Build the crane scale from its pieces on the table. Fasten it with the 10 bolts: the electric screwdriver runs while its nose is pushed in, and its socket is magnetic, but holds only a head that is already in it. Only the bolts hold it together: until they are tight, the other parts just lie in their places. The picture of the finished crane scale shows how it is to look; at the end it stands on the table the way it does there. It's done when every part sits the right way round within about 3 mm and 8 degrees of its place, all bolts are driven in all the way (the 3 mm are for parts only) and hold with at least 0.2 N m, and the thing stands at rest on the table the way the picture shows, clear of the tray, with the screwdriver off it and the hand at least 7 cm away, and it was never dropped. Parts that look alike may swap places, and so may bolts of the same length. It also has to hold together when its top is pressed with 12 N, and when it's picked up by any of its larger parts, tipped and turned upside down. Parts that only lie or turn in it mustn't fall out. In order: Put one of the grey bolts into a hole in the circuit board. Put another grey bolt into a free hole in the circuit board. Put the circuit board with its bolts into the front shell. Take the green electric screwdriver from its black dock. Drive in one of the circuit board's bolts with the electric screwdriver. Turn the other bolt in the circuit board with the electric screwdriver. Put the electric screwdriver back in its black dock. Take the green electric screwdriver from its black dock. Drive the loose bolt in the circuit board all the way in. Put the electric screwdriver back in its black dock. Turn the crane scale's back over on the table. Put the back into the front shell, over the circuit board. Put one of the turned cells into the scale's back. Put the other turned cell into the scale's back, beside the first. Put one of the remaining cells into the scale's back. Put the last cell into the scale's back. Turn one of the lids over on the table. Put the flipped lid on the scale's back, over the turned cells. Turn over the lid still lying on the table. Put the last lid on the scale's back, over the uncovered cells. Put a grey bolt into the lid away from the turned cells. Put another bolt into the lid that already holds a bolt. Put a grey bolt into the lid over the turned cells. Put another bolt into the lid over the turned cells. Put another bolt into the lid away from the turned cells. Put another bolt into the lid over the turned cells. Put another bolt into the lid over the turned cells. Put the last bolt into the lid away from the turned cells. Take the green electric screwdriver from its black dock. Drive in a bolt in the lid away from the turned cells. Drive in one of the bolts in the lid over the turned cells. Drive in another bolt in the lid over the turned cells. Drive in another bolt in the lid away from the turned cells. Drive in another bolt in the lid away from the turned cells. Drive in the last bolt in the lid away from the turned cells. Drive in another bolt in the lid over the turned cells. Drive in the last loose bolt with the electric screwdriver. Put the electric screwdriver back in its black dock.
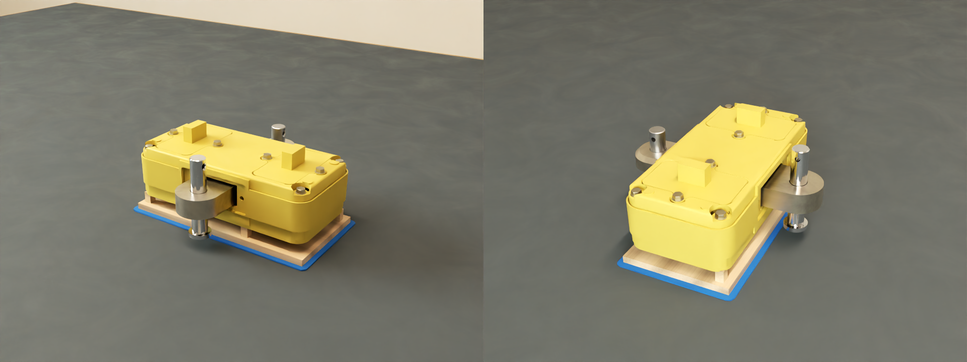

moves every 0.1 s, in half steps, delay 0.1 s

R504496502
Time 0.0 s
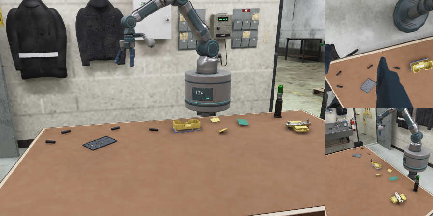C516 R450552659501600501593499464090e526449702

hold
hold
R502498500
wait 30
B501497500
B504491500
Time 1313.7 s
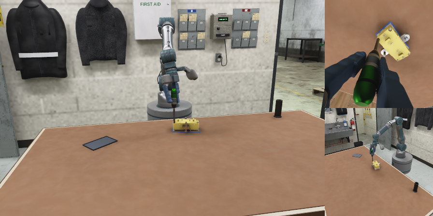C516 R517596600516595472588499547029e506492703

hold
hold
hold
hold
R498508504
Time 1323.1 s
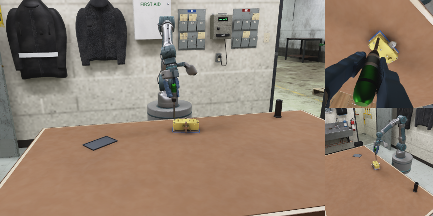C516 R517592614516595473588499547029e506490718

R502502502
R500502502
R500496502
hold
hold
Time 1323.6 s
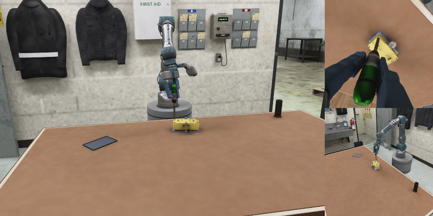C516 R518593614516595473588499547029e506490718

hold
hold
hold
hold
hold
R498500504
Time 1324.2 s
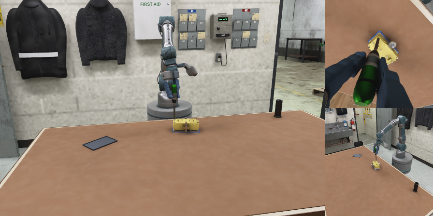C516 R518593614516595473588499547029e506490718

R496504504
R496506504
R496506502
hold
R498504500
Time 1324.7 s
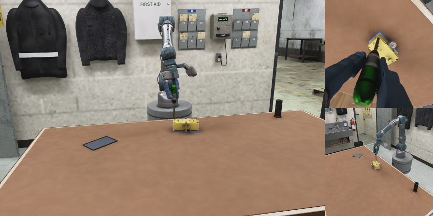C516 R517593614516595472588499547029e506490717

R500504498
hold
R502502500500500502500
R504504502
R504504504
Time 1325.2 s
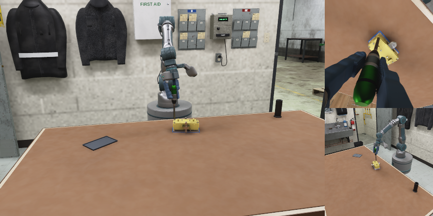C516 R517594614516595473588499547029e506490716

hold
R502502506
R502504506
R500504508
R498504508
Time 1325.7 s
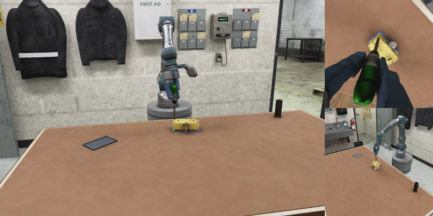C516 R518594614515595472588500547029e506490717

R496504506
R496506506
R496506504
R496506502
R498504502
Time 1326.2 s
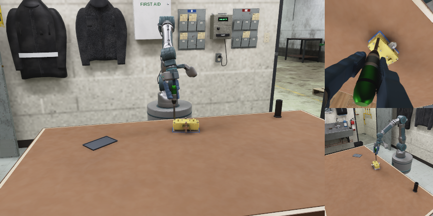C516 R517594614516595472588499547029e506490718

R502504502
hold
hold
hold
hold
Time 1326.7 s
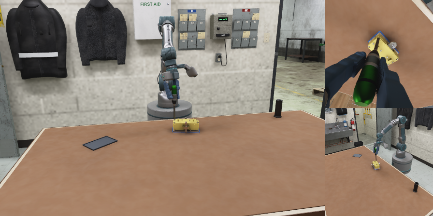C516 R518594614515595472588499547029e506490717

hold
R500506504
R500508504
R500508504
R498508504
